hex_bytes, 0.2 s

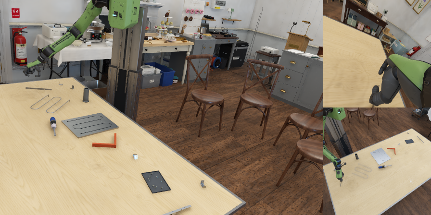R -832 780 1993, -2 100 -4, -98 -3 -22, 22, tips 16 21 106, 17 73 107, 6 44 75, -10 40 66. Base. Camera 1657, 6 40 91, 99 -15 0

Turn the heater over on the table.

8907267E880B7EA70EC6F800800800800800800800800800800800800800800800
